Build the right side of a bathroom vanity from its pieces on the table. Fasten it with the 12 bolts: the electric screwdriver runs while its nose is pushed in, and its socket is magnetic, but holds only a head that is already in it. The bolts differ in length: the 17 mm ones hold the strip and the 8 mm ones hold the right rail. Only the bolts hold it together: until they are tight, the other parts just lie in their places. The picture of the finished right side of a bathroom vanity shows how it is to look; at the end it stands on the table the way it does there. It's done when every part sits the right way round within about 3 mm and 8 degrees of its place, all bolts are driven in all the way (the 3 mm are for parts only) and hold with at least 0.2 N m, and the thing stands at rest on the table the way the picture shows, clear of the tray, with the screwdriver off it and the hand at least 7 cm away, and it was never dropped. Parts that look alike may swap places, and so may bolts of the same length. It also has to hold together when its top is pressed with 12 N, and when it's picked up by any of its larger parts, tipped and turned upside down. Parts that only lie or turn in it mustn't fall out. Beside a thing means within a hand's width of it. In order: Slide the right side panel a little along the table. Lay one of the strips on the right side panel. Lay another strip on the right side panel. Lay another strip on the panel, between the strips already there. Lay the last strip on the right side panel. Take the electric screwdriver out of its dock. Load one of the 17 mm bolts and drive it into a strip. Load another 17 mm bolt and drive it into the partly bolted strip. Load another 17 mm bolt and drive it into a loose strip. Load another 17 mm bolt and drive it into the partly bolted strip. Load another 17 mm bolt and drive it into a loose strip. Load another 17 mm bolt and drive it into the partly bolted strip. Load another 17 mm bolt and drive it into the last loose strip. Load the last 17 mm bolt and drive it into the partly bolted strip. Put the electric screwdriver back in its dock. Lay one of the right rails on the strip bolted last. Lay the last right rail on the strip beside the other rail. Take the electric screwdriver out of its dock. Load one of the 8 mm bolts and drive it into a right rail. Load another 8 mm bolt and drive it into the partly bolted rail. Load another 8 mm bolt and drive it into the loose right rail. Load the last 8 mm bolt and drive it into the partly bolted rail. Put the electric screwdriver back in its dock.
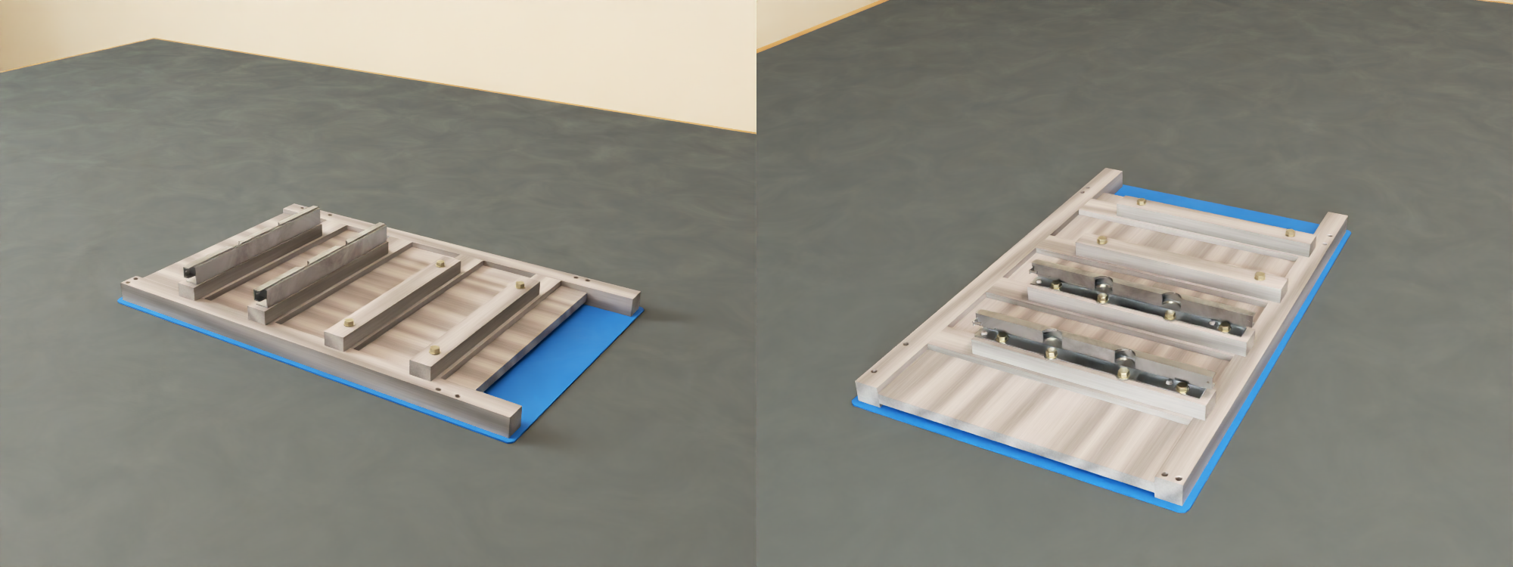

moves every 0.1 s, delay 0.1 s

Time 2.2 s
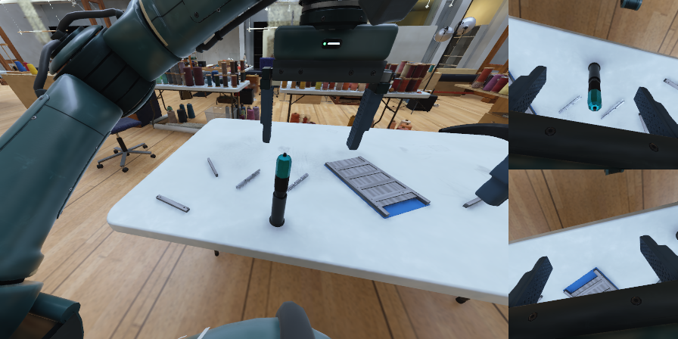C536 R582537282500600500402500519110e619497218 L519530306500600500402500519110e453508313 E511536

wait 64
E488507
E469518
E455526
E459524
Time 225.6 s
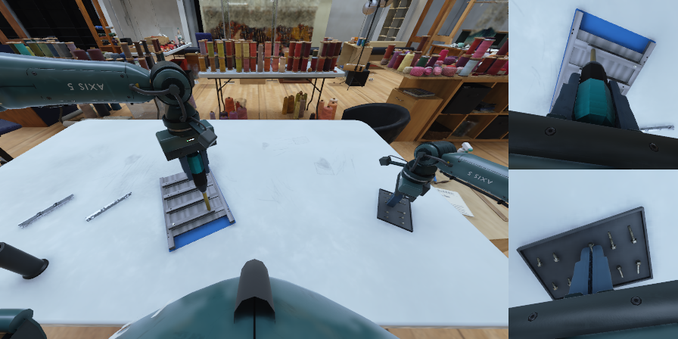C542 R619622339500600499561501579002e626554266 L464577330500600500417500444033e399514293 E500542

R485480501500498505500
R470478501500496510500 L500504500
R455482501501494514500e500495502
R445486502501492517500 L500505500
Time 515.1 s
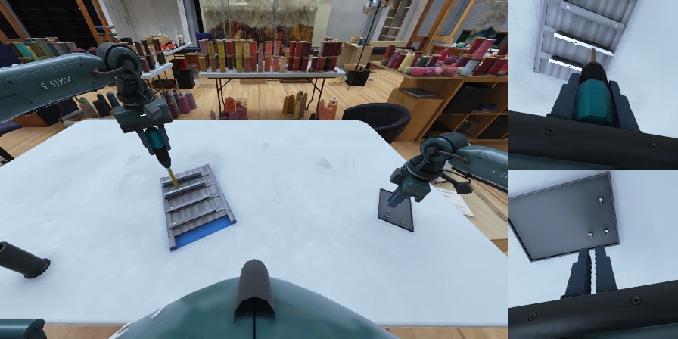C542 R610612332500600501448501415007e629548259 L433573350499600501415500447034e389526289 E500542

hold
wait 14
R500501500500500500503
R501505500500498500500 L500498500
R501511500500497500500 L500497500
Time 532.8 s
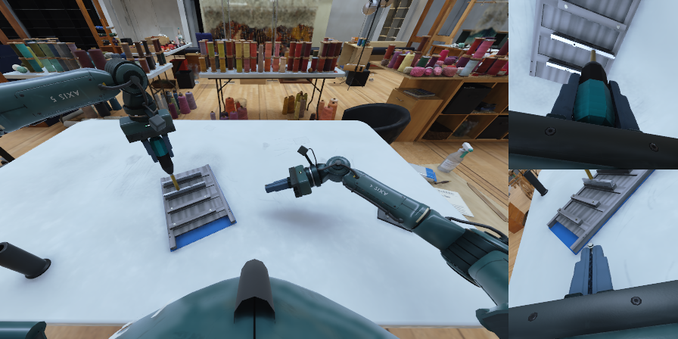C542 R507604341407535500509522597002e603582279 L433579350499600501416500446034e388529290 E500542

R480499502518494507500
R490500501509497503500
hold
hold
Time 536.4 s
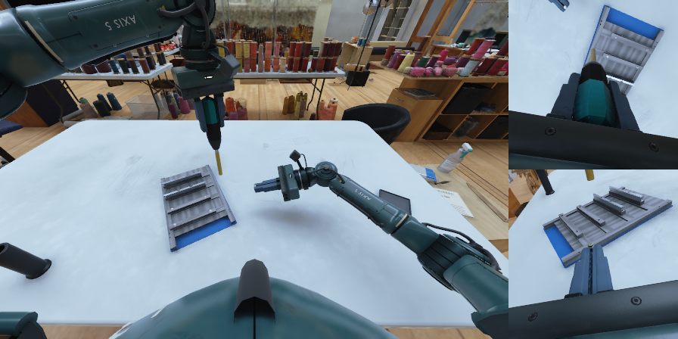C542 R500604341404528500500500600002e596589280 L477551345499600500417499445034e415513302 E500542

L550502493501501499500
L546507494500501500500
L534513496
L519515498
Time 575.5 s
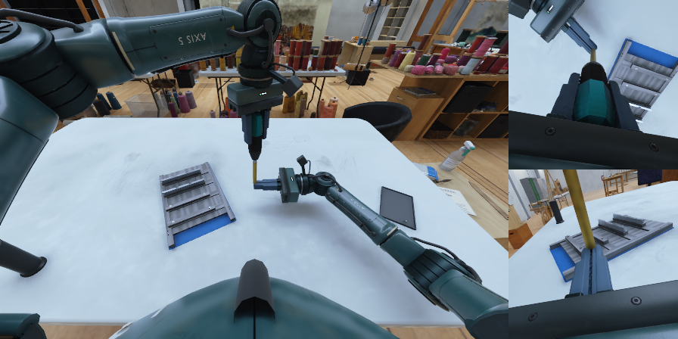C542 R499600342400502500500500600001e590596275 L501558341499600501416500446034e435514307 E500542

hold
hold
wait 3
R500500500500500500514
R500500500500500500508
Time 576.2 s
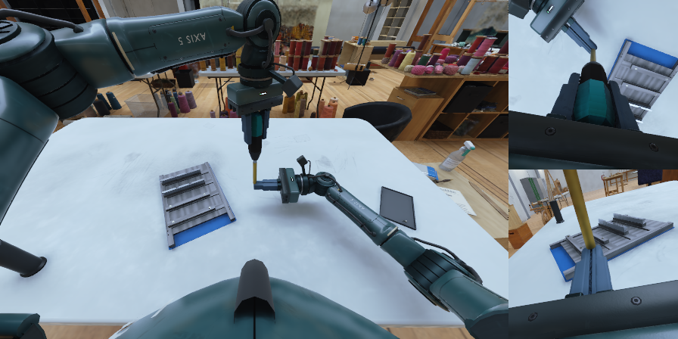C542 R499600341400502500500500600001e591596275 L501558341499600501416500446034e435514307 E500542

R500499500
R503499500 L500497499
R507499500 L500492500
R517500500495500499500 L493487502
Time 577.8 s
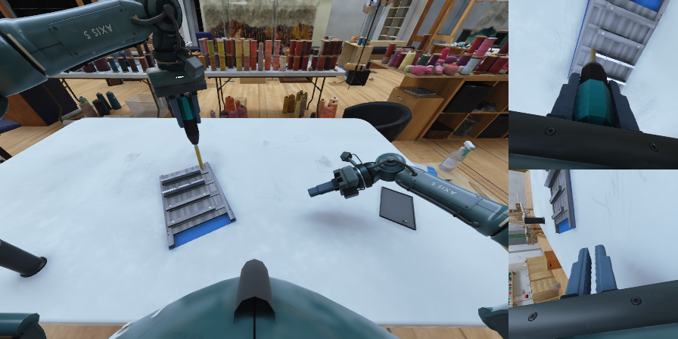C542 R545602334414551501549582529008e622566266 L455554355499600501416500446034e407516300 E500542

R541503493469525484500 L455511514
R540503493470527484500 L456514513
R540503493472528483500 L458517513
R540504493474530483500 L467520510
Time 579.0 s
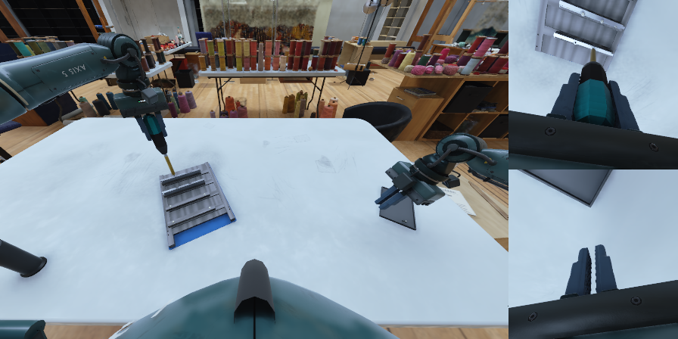C542 R596606325471596502510505401008e632548252 L426570364499600501416499446034e397526296 E500542

R540505493494540483500
R533507494497533486500
R524507495498524490500
R513505497499514495500
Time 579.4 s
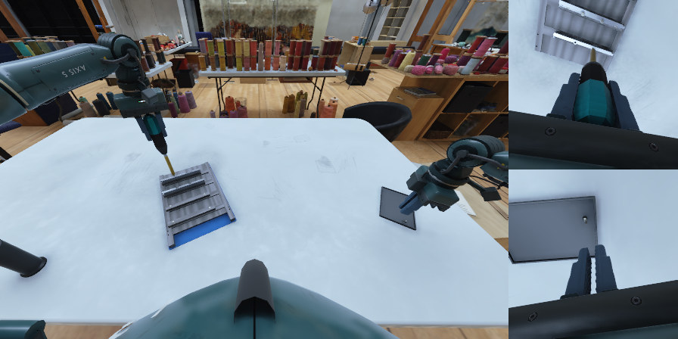C542 R612608322495600502457500410008e633546248 L426570364499600501416499446034e396526296 E500542

R505502499
R501501500500501499500
hold
hold
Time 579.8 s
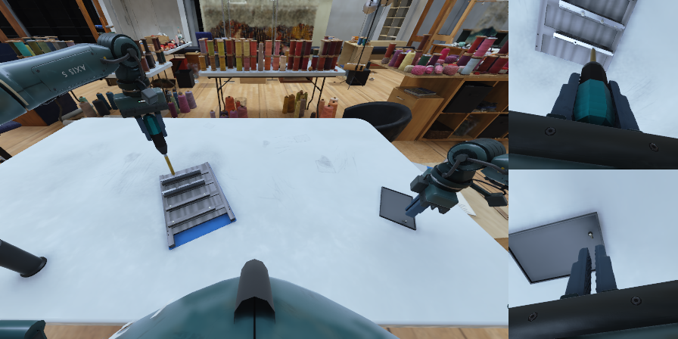C542 R615610321500600501446501416008e633546248 L426570364499600501416500446034e396526296 E500542

hold
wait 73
R500500500500501500500
R498502502500504500500 L501497500
R497505504500506500500
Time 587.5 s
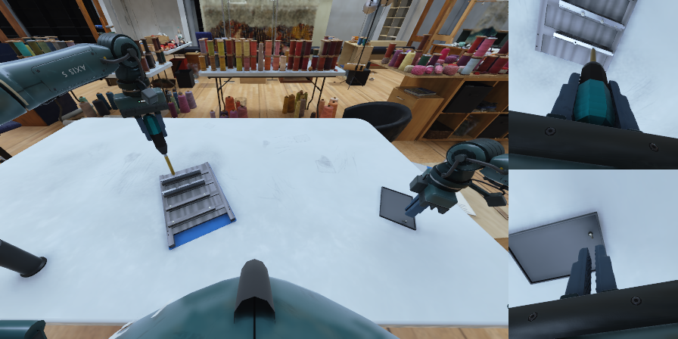C542 R615610321500600501445501416008e633546248 L426570364499600501416499446034e396526296 E500542

R496509506500508500500 L500499500
R495513505500509500500 L500501500
R496515504500507500500 L500502500
R498515503500505500500 L500502500
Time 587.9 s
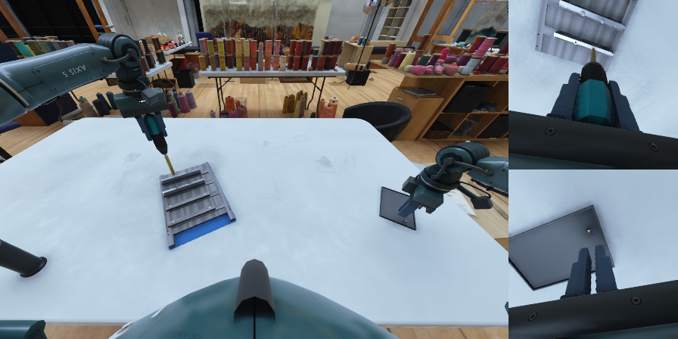C542 R613614323500600501436501424008e632548250 L426570364499600501416500446034e397526296 E500542

R499512502
R500509500
R500507500
R500506500
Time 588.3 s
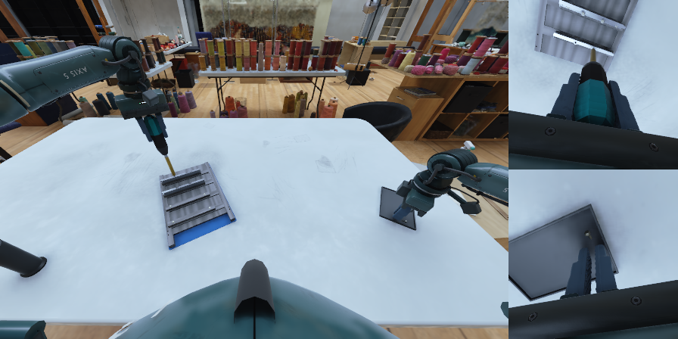C542 R613619324500600501433501426008e631550252 L426571365499600501416500446034e397526296 E500542

R500504500
R501502499
R503501497
R505501496
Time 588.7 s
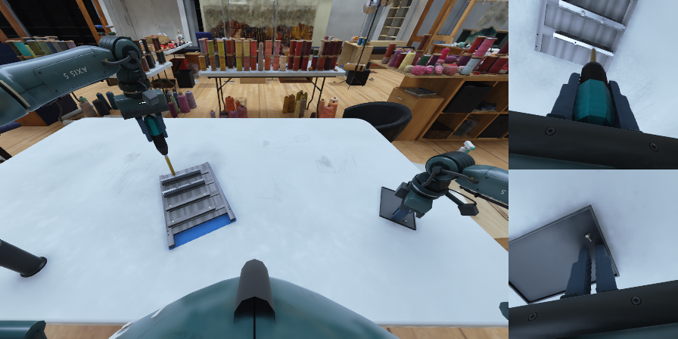C542 R613620324500600501433501425008e631550252 L426571364499600501416500446034e397526296 E500542

R506500495
R506500495
R504501496
hold
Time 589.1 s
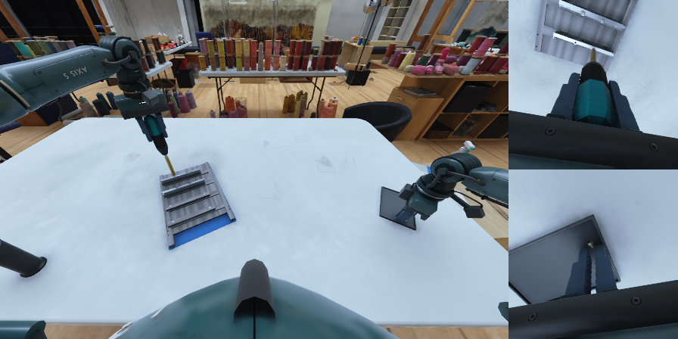C542 R615620323500600501433501425008e632549250 L426571364499600501416500446034e396526296 E500542

hold
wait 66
R501502498 L500500501
R502503498500500500503 L500502501
R502503498500500500503 L500503501
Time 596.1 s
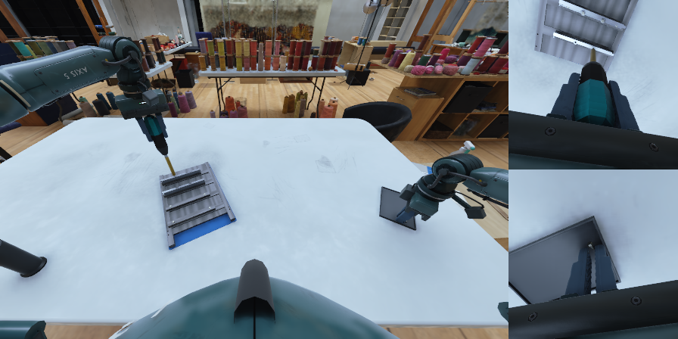C542 R615620322500600502433501425008e632549250 L426571365499600501416500446034e397526296 E500542

L501502500
R501503497499500500497 L501502499
L501502499
L500502499
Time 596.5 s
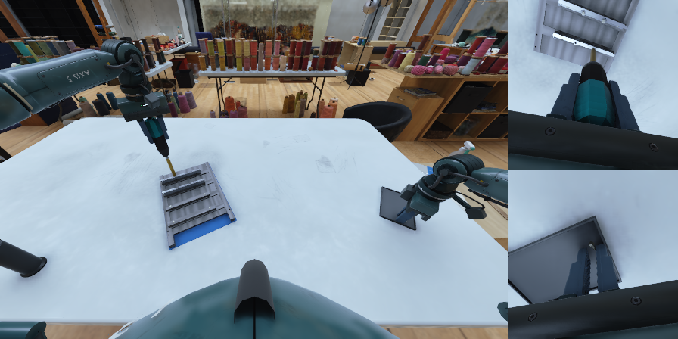C542 R615620322499600502433501425006e632549250 L426573365499600501416500446034e397527296 E500542

R501500501500500500500 L501497500
L501496500
hold
hold
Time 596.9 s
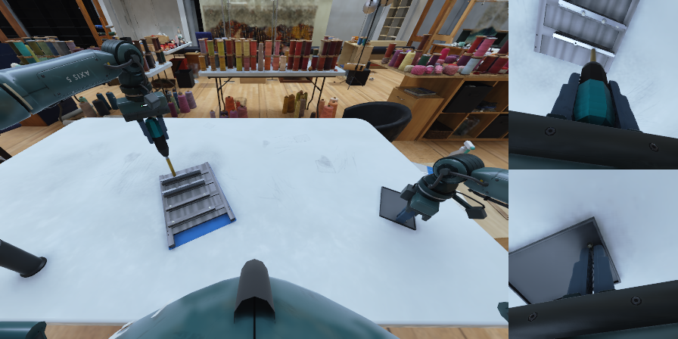C542 R615620322499600502433501425004e632549250 L426573365499600501416500446034e396527296 E500542

hold
hold
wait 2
R501500500 L500499500
R501500499 L500500500
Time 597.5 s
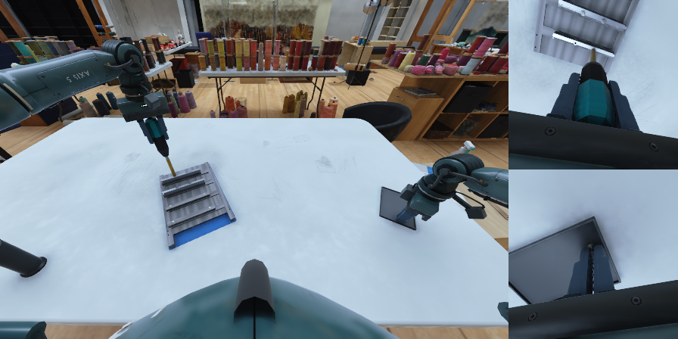C542 R615620322500600502433501425004e632549250 L426573365499600501416500446034e396527296 E500542

R502500498 L500501500
R501500498500500500495 L500502499
R501500499 L500502499
L500501500
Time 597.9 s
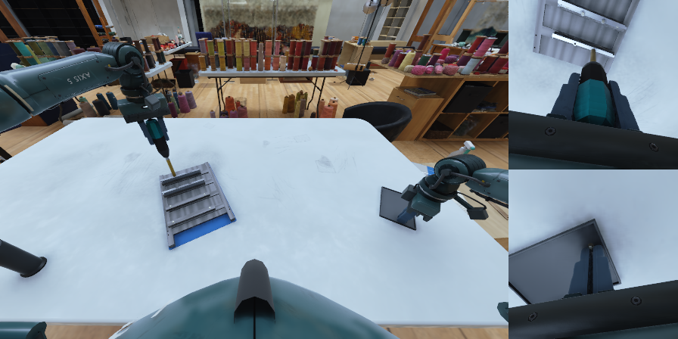C542 R616620322499600502433501425002e632549249 L426574365499600501416499446034e396528296 E500542

hold
hold
L500499500501500500500
hold
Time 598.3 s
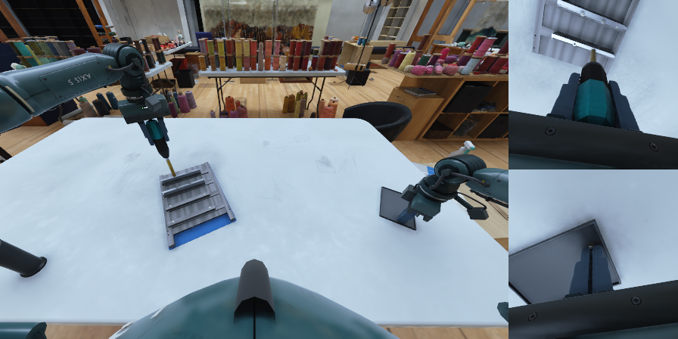C542 R616620322499600502433501425002e632549249 L426574365499600500416499446034e396528296 E500542

hold
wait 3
L501501500
L501503500
L500505500
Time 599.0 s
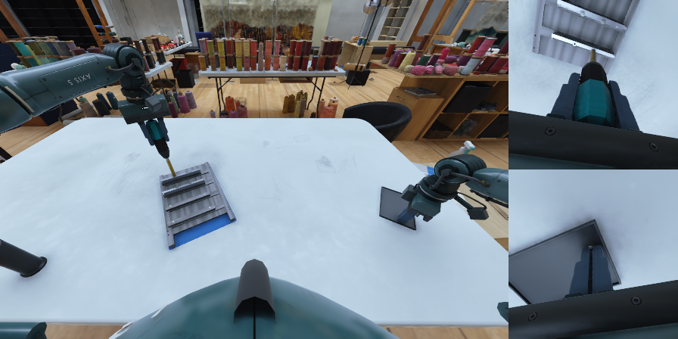C542 R616620322500600502433501425002e632549249 L426574365499600501416499446034e396528296 E500542

L500506501
hold
L500505501
hold
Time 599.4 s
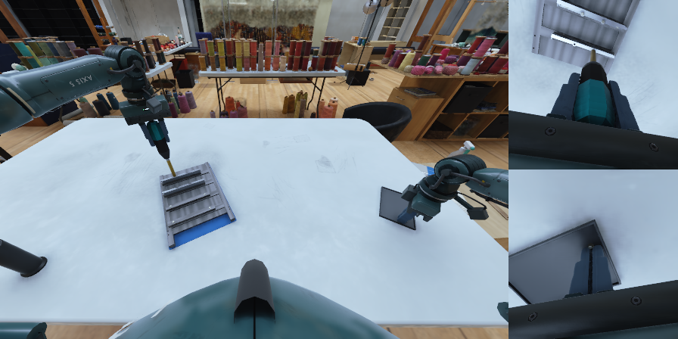C542 R616620322499600502433501425002e632549249 L426575365499600501416499446034e396528296 E500542

hold
hold
hold
hold
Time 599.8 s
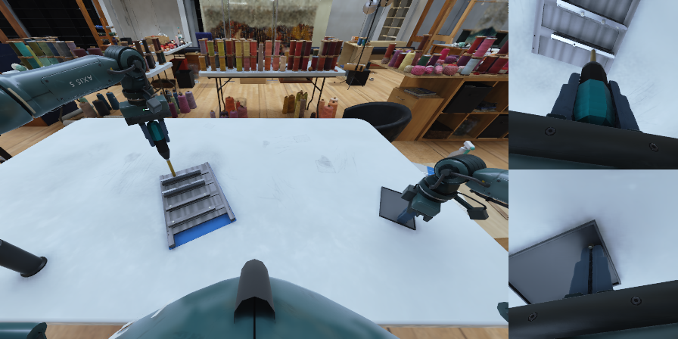C542 R616620322499600502433501425002e632549249 L426575365499600501416499446034e396528296 E500542

hold
hold
hold
hold
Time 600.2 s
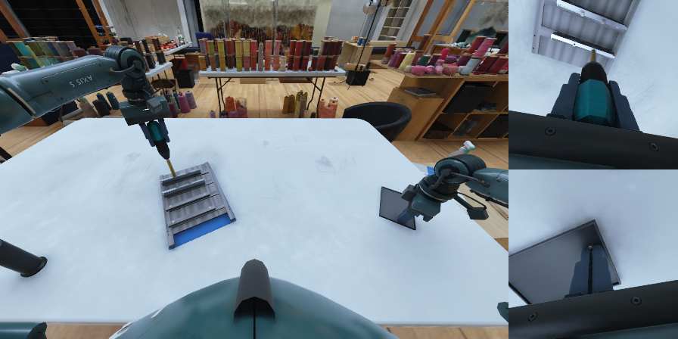C542 R616620322499600502433501425002e632549249 L426575365499600501416499446034e396528296 E500542

hold
hold
R500499500
R500495500 L500505501
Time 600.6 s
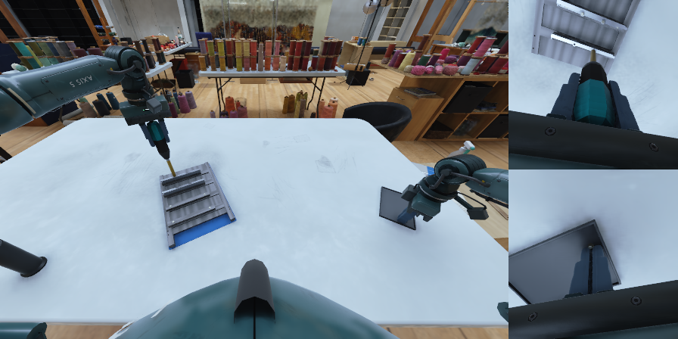C542 R616620322499600502433501425002e632549249 L426575365499600501416499446034e396528296 E500542

R497489501500497501500
R490482503501491503500
R480480505501481506500
R468482506502470510500 L500505500
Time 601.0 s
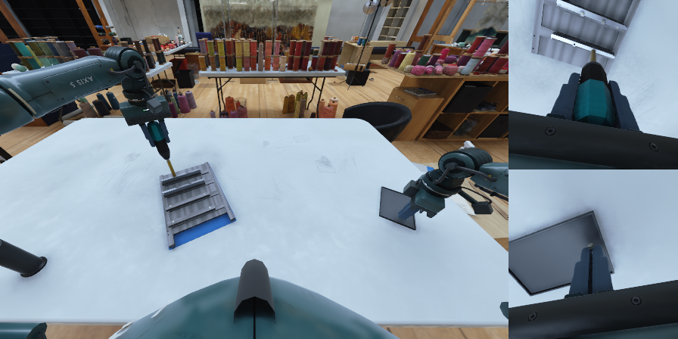C542 R613614323496600503440500420002e632548249 L426575365499600501416499446034e396528296 E500542

R459485507503463513500
R457488507505461513500
R456491508508461513500
R456492508510460514500
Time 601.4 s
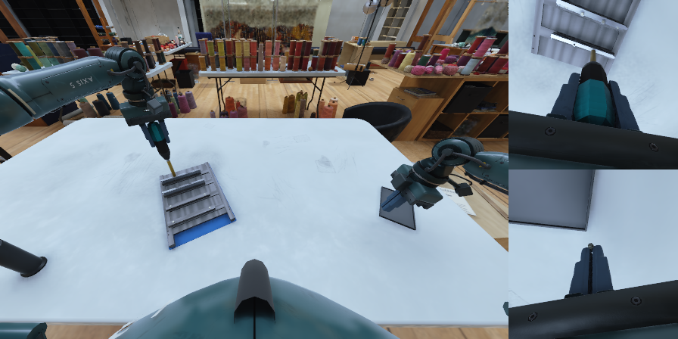C542 R597608326478598502490500401002e631549253 L426576365498600501416499446034e396528296 E500542

R456493507512460514500
R457494507514461514500 L500505501
R457496507516462514500
R457496507518463514500
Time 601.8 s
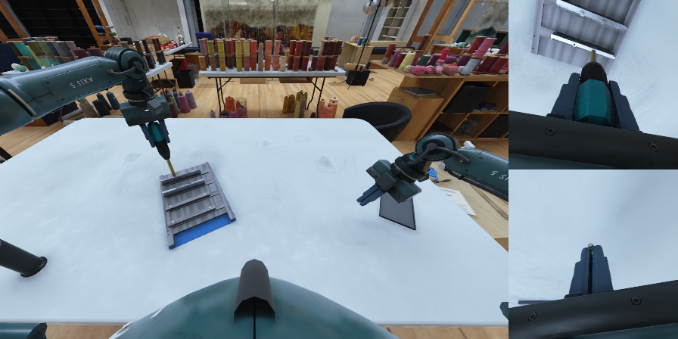C542 R578606329458591501543521412002e629552258 L426576365498600501416499446034e396529296 E500542

R456496507520464514500 L500505500
R456495507521465514500e492510514
R457496507523466513500
R457496508525468513500
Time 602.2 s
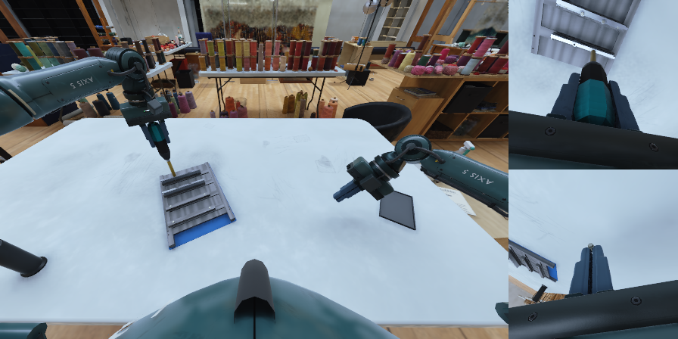C542 R560604332441581500572553455002e626557264 L426576365498600501416499446034e396529296 E500542

R457497507527469514500
R458498507528470514500
R458498507530471514500
R458497507531473513500
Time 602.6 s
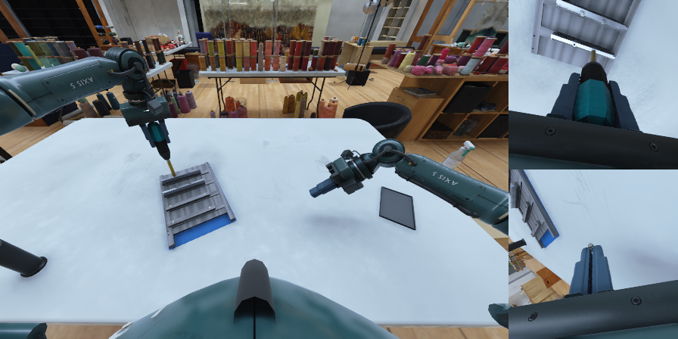C542 R542602335426568499567573513002e621564270 L426576365498600501416499446034e396529296 E500542

R458497507532475514500
R458497508533477514500
R458498508535478513500
R458498508536480513500
